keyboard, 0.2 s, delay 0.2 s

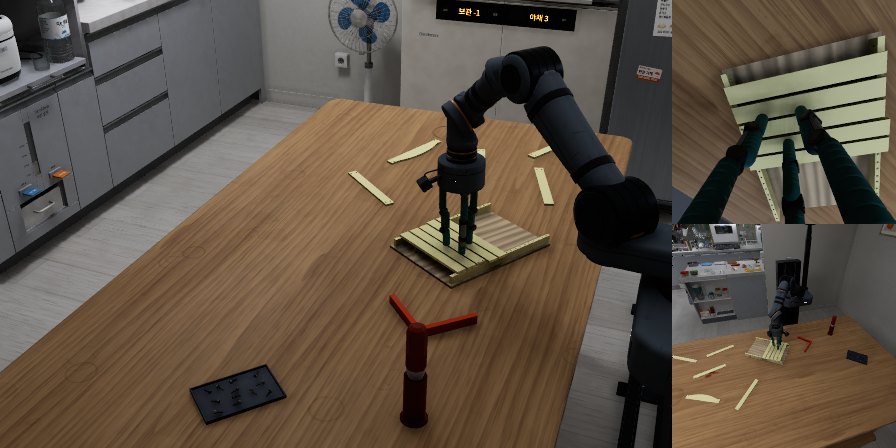R 255 893 1496, 2 100 -4, -90 4 44, 43. Base. Camera 945, -1 49 87, 100 2 0

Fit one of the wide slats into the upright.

> d4 r17 w9 i1 j1 z7
